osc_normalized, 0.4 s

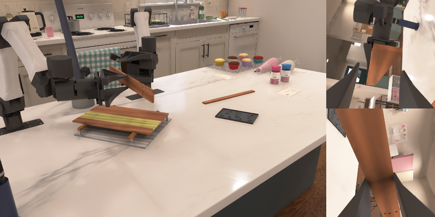R 449 -23 974, 37 93 -3, 3 2 100, 34. L 322 31 979, 55 -83 0, -3 -2 -100, 57. Camera 1176 -420 1209, -75 55 -37, 60 80 -3

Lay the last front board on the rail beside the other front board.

[0.000, 0.000, 0.000, 0.000, 0.000, 0.000, 0.17, 0.053, -0.091, -0.015, -0.017, -0.006, 0.005, -0.53]
